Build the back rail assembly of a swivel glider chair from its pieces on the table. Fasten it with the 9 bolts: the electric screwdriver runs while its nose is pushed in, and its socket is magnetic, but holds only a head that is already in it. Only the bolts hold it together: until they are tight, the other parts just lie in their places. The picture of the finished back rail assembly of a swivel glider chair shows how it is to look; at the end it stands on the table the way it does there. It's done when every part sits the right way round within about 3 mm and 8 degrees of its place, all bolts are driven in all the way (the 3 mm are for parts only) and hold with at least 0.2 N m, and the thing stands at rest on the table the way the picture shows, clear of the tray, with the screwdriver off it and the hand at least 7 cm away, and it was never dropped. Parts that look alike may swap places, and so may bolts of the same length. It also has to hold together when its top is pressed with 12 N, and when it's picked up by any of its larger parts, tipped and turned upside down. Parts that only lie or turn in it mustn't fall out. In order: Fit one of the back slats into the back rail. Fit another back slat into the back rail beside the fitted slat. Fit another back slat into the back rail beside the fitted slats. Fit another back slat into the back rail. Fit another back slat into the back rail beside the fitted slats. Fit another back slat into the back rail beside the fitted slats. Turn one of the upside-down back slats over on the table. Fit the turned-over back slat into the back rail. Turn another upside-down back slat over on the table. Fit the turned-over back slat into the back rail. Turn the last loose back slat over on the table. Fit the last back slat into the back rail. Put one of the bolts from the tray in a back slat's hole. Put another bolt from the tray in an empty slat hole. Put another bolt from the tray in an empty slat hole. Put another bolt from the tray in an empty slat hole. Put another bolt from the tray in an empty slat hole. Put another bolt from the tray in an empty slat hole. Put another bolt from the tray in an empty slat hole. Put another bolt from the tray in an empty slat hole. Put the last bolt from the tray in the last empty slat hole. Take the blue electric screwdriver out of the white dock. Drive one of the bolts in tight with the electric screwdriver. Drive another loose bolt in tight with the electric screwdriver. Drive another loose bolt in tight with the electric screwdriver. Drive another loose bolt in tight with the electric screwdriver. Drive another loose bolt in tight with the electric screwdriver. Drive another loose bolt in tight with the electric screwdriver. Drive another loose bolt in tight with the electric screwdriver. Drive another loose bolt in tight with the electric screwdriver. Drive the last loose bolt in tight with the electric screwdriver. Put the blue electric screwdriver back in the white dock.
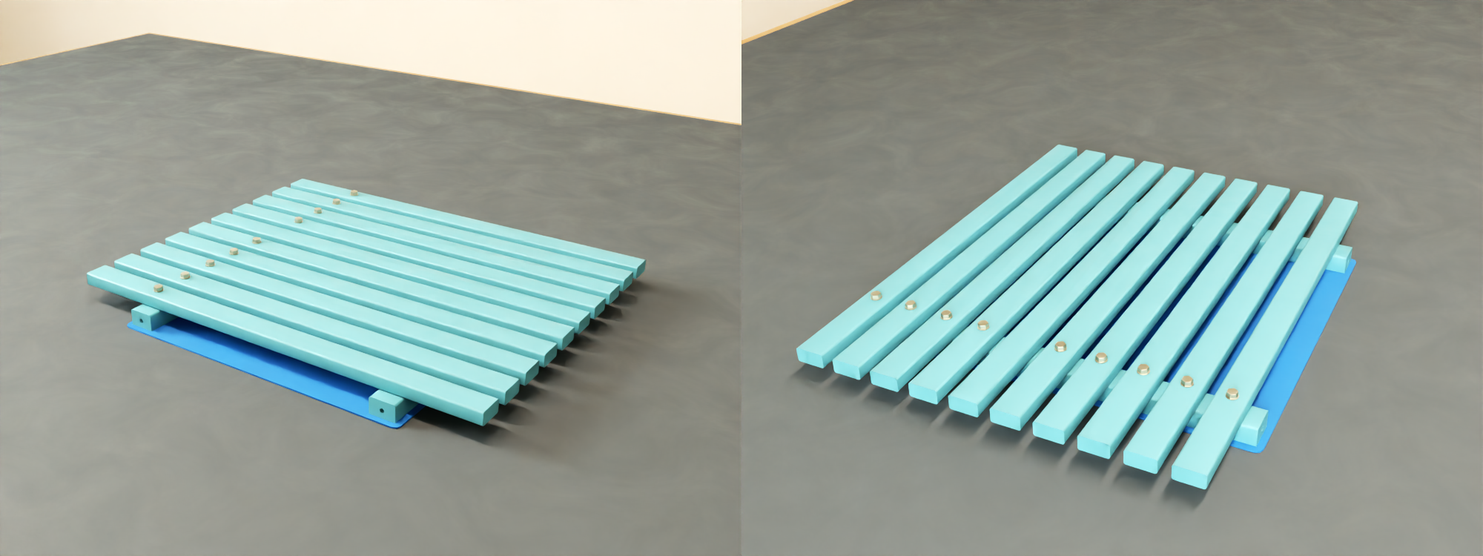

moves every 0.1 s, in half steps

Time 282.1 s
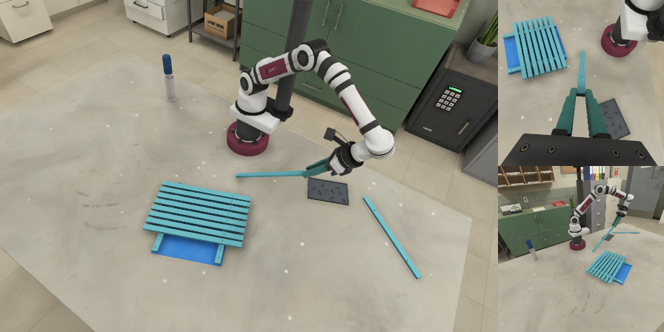C548 R564675403453583532555499584018

R550580465494500489500
R543584470493500490500
R538586473493500490500
R534588475493498490500
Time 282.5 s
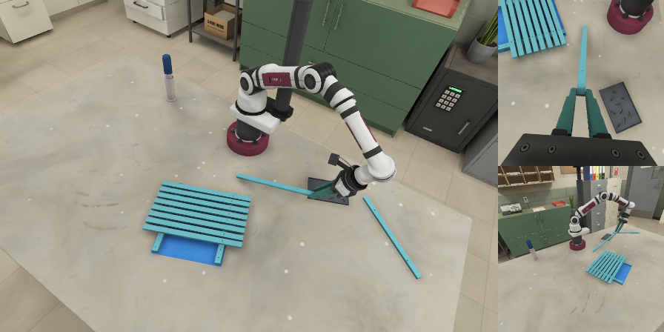C548 R573693397458586529555499584018

R529588480493498490500
R526588483493500492500
R523586486493500492500
R516578491495500491500
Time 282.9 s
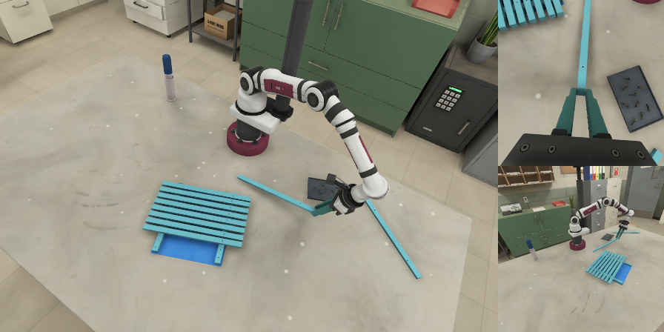C548 R578712394462589526555499584018

R510562493496500493500
R506542494496500495500
R505524494
R501510497
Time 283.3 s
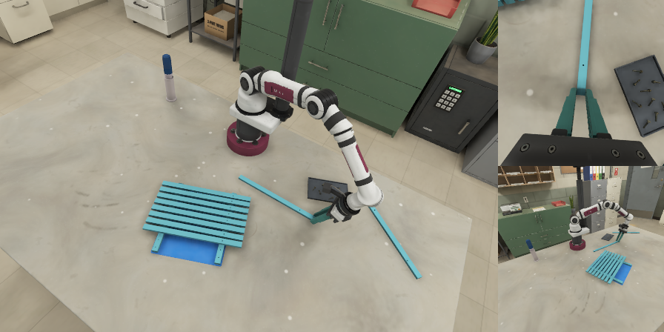C548 R579720393464590525555499584018

hold
hold
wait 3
R500500500499500498514
R500500500499500498513
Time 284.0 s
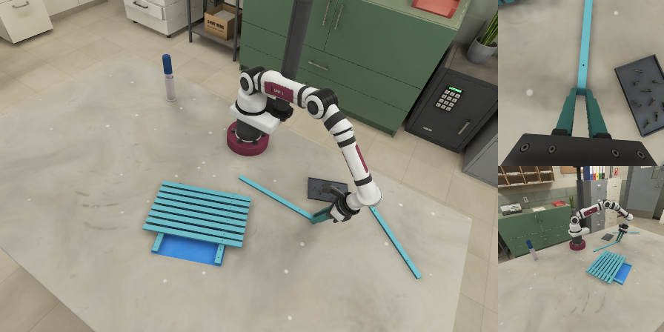C548 R579720393465591524555499584018

hold
hold
hold
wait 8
R500494500
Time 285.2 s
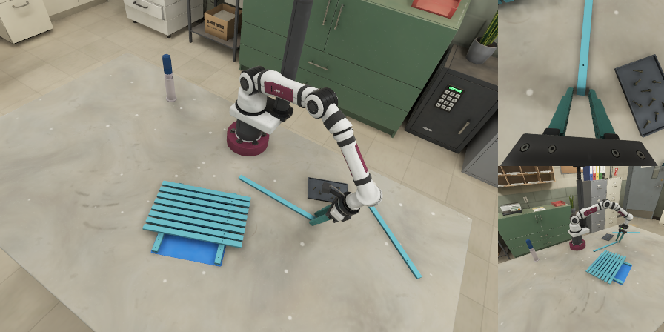C548 R579720393465591524555499584031

R500480500
R496470501
R489476506497498497500
R482486510493500492500
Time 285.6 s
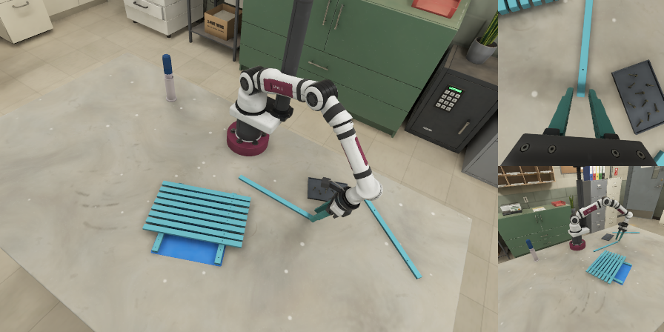C548 R577715394467592522554499584031

R469492516491500484500
R457496524487500479500
R451498532483500474500
R450498535483500472500
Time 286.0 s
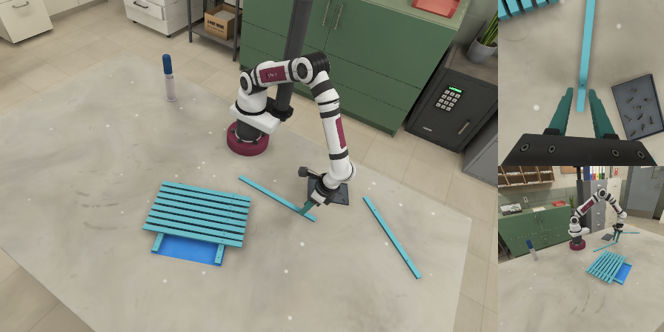C548 R568714400484598511554499584031

R454496533483500474500
R462496527485500478500
R472498519489500485500
R485500511495500491500
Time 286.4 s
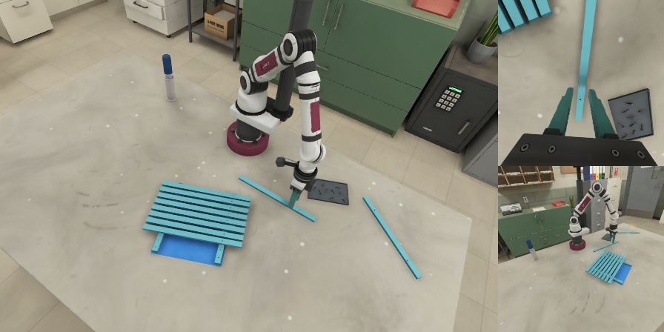C548 R561714405499600501554500584031

R493500504499500496500
hold
hold
hold
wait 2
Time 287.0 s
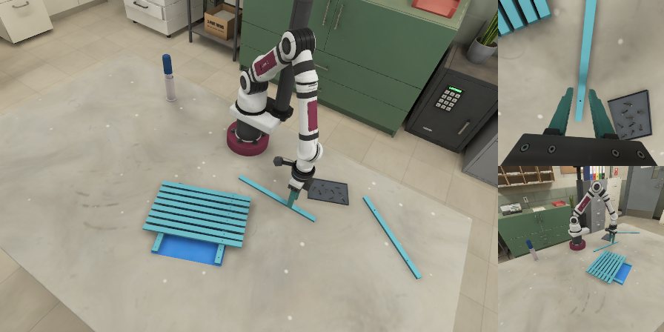C548 R560714405500600501554499584031

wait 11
R500500500500500500497
R494506506
R485514511500502500507
R483522512
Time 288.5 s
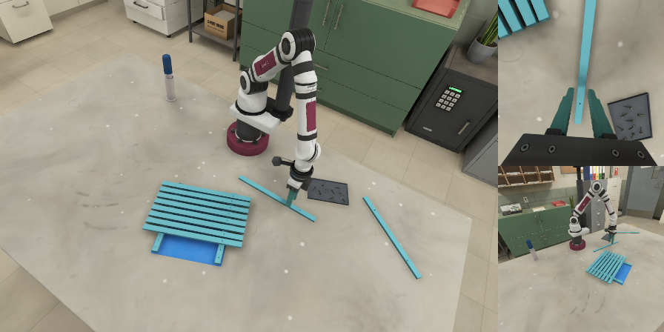C548 R559715406500600501555499584028

R488526510
R494524506
R497520503
R500514500
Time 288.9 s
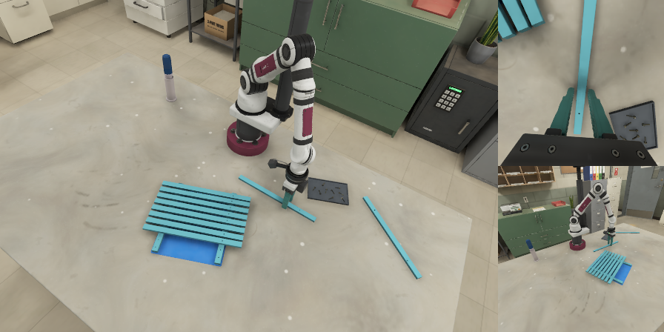C548 R557720407500600501555499584028

R502508499
hold
R500502500500500500473
hold
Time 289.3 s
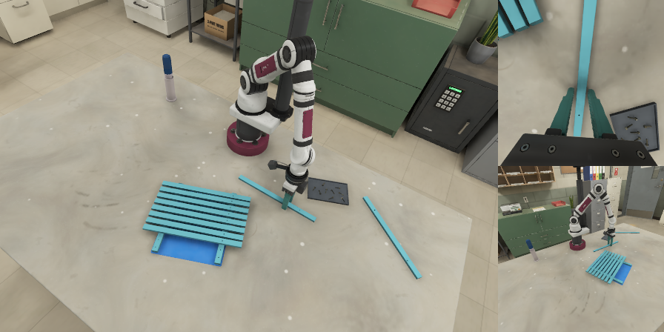C548 R557721407500600501555499584027

hold
hold
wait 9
R502492499
R502478499
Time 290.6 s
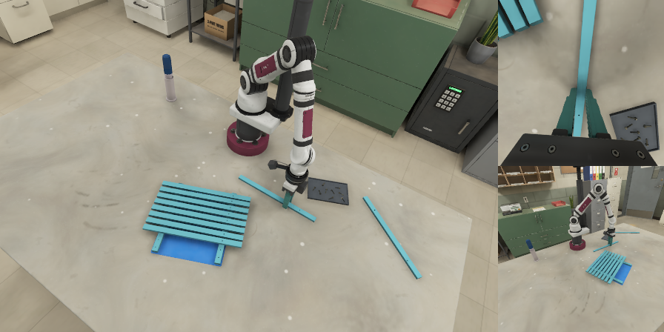C548 R557721407500600501555499584017

R497456499
R492444496500498500500
R481454485500496500500
R466470473502494499500
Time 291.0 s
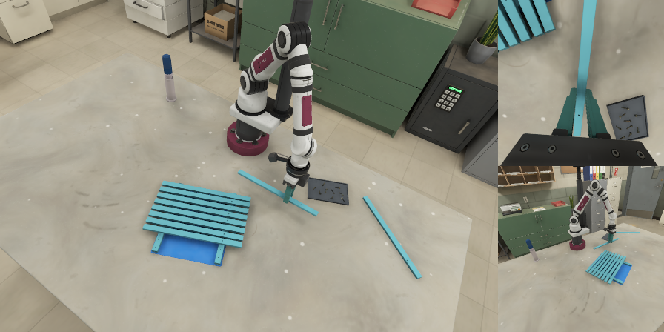C548 R555711406501600500553499584017

R450482455500490500500
R438490442498486501500
R427496435498486501500
R420496433498486501500
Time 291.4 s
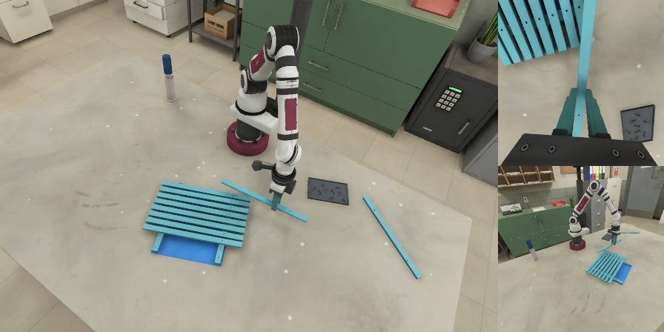C548 R542708394502600501545498589017

R417496436498486501500
R416498438499486503500
R416498438499486503500
R414498439498488501500
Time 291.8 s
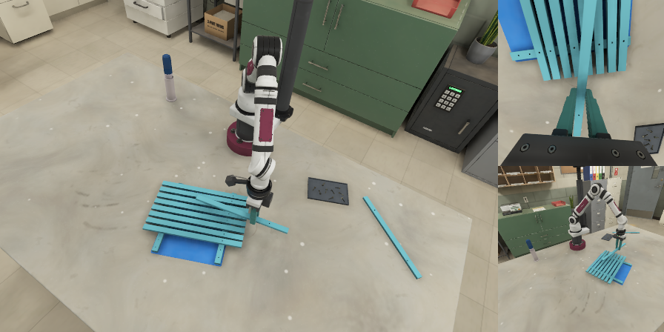C548 R524707381503600501536498593017

R411498442496488501500
R409500445496488501500
R410502449498490501500
R411504450499490503500
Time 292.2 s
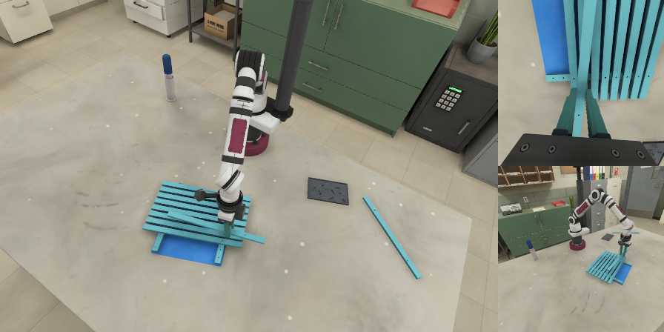C548 R505707369504600501527498596017

R420502458499492503500
R433504467498494501500
R453514477498496501500
R471524486499496503500
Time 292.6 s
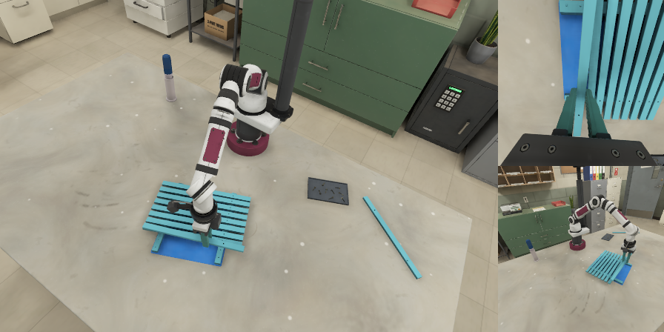C548 R491709362504600501522499597017

R487526493499498503500
R497524497
R500514500
R500504500
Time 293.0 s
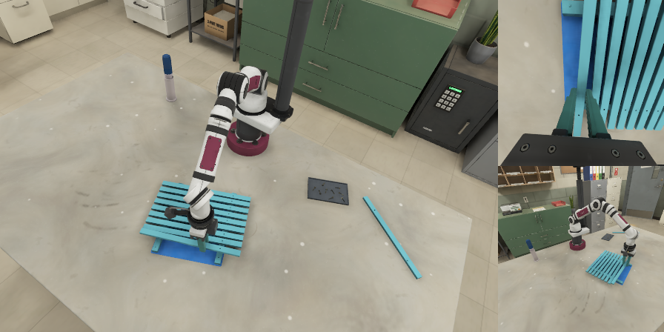C548 R489714361503600500522499598017

hold
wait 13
R500502500
R497506499
R497508499
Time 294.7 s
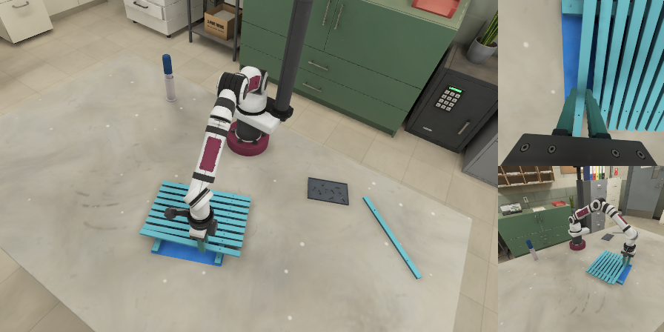C548 R489714361503600500522499598017

R497508499
R498508501
R500508500
R500508500
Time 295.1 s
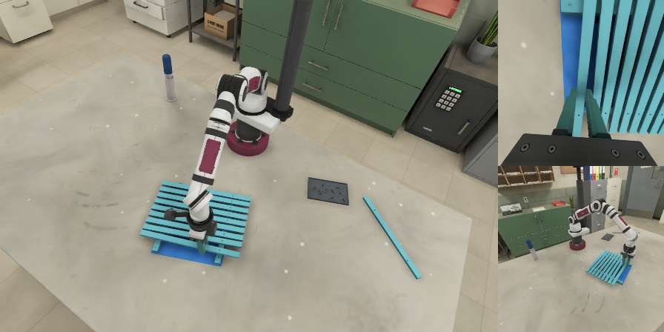C548 R489716361503600500522499598017

R500506500
R498504501
R497502499
R497502499
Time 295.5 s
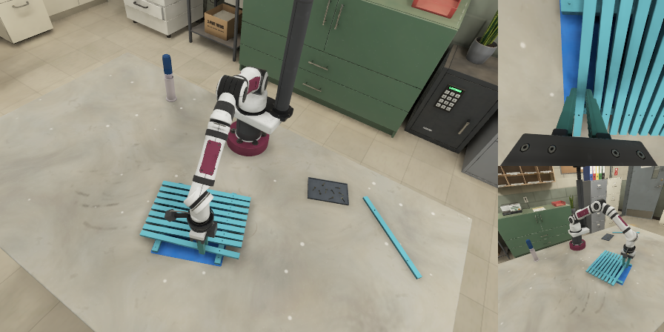C548 R489717361502600500522499598017

R497502497
R499502496
hold
R502502499
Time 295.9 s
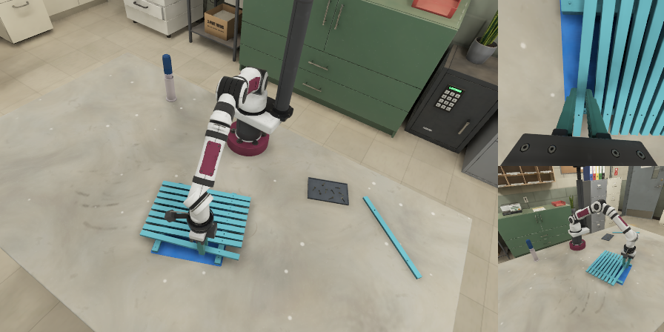C548 R489717361502600500523499597017

hold
R503502501
R501502504
hold
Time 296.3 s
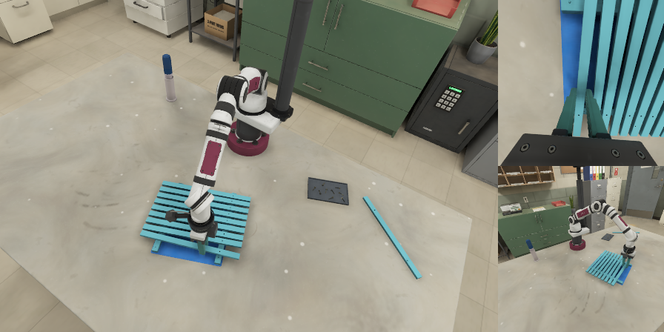C548 R489717361502600500521500598017

R499502503
hold
R497502499
hold
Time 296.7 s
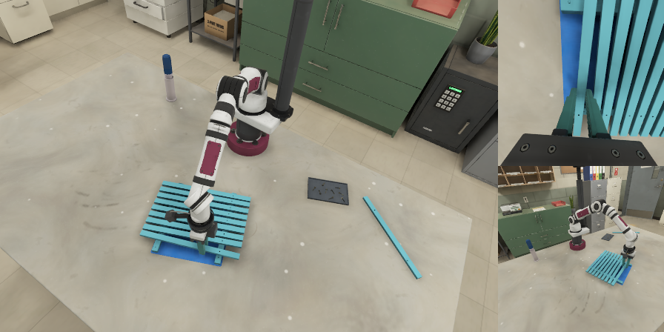C548 R489718361502600500522499598017

R497502497
R499504496
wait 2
R502502499499500498500
hold
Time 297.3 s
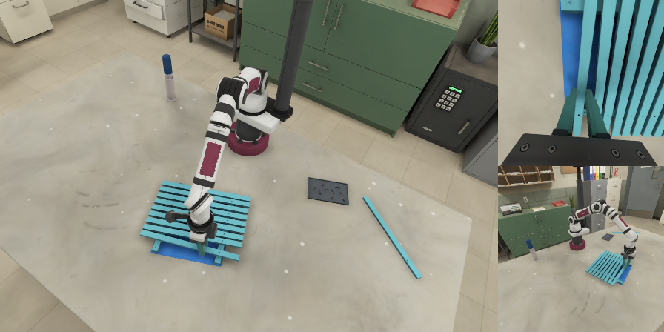C548 R489718361502600500523499597017

R500504500
R500504500499502498500
R499504498
R499504496
R499504496499502498500
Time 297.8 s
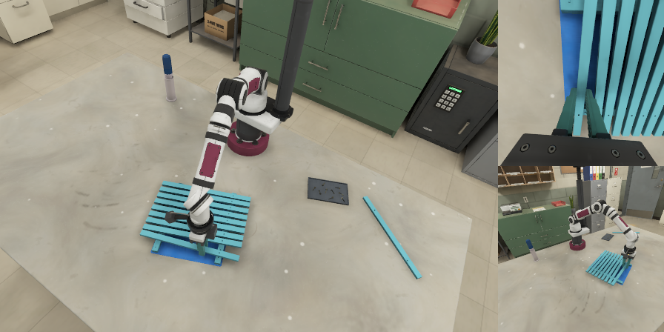C548 R489718361502600501523499597017

hold
hold
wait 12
R499504498500500500515
R499504498500500500509
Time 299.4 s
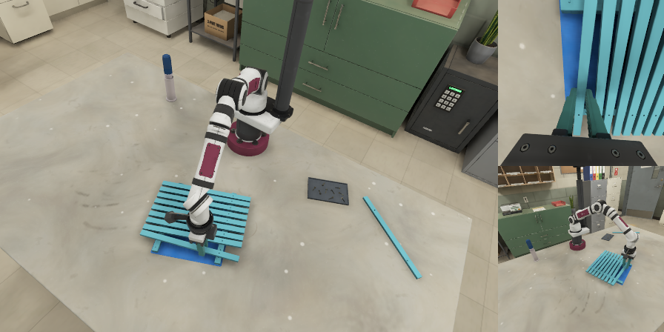C548 R489718360503600501524499597018

hold
hold
R500498500
R500488500
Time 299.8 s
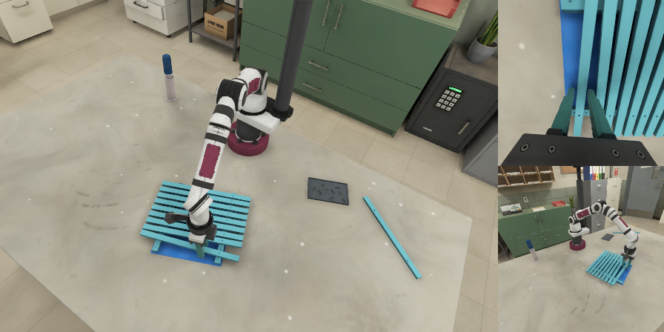C548 R489718360503600501524499597026

R500480500
R499480498
R499484496
R498488486500496500500
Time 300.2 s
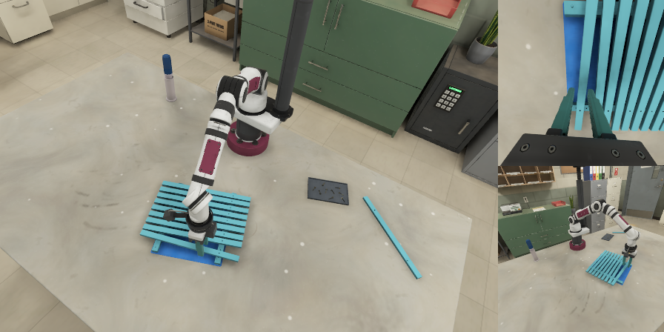C548 R489714359503600501523499597026

R496492474500494500500
R496498466500492500500
R496504466500490500500
R496510474
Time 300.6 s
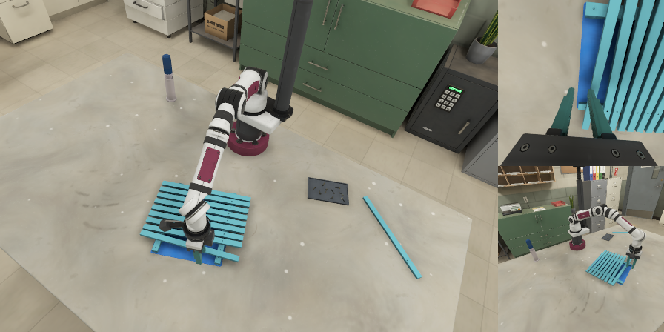C548 R488714353503600501517498599026

R497516484497496499500
R498520492
R499520498
R499514504
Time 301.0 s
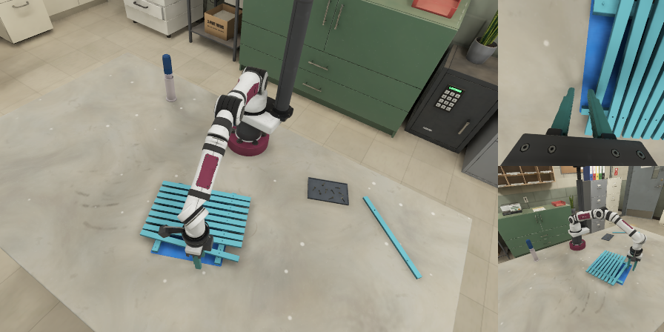C548 R487718351503600501516499599026

R501508510
R502502512
R502500514
R502500512
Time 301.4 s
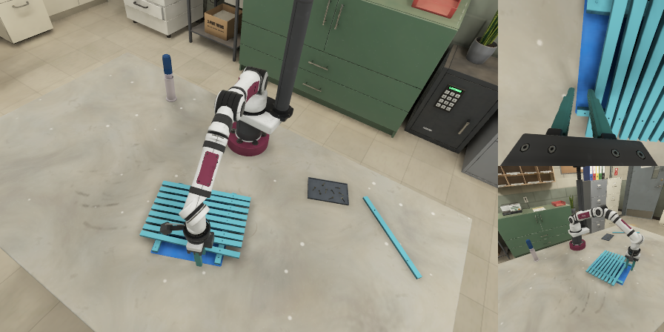C548 R488719354503600500516499599026

R500500508
hold
R501500504
hold
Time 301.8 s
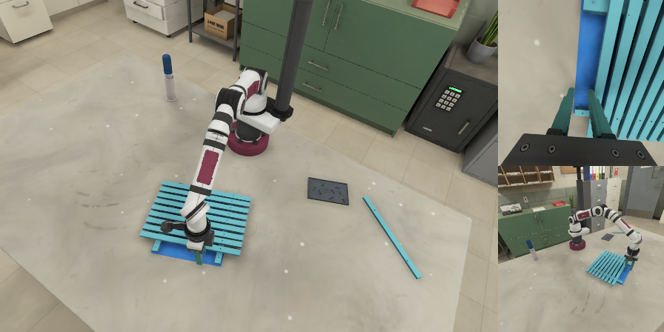C548 R488719355503600500516499599026

hold
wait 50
R499498496
R500494494
R500476494
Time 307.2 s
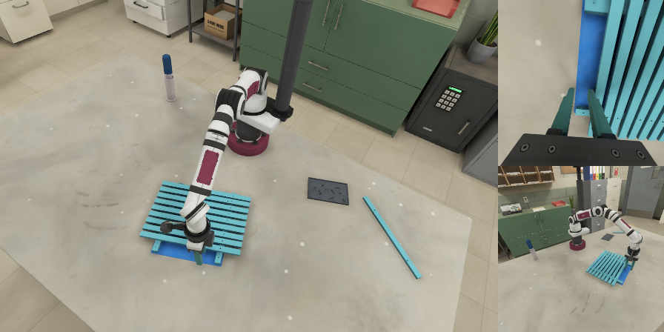C548 R488718354503600500516499599026

R501454496
R513454502500502500500
R530468509501506502505
R554484519501510502500
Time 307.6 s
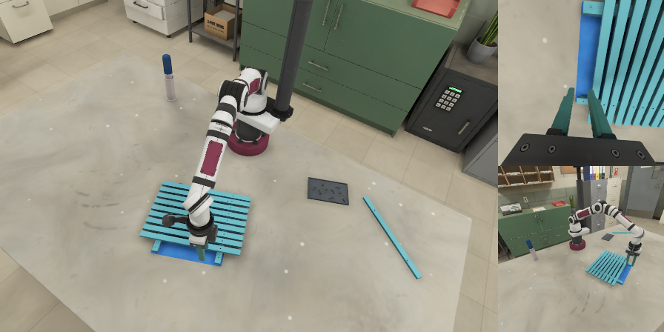C548 R491710355502600500518500598026

R578496528502512499500
R591500534502514499500
R598500538502518499500
R599498542502520499500
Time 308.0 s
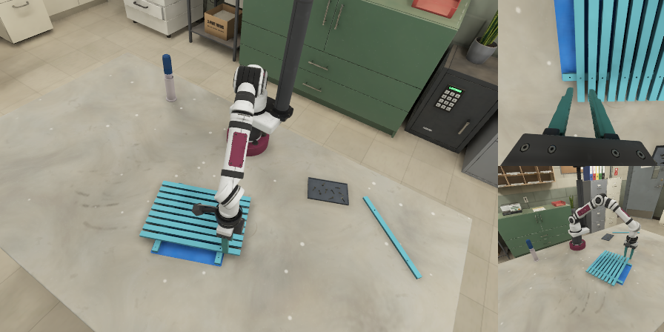C548 R509709362502600500529500596031

R598500545501520497500
R599500547501520497503
R599500548502520499500
R600502550502522499500
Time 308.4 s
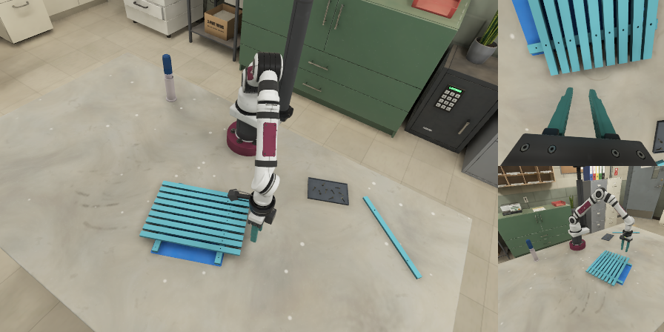C548 R531709371501600500543500590034

R600502550502524499494
R600502550501524497500
R600502550501524497500
R600504550502524499500
